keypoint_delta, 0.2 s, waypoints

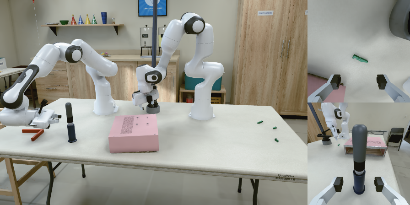R -532 479 1281, 98 9 16, 16 0 -99, 59. L -52 523 1616, 10 100 -1, 78 -7 62, 68. Camera 617, 0 29 96, 100 1 0

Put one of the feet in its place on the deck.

R500500500 L510511494501500494486499516
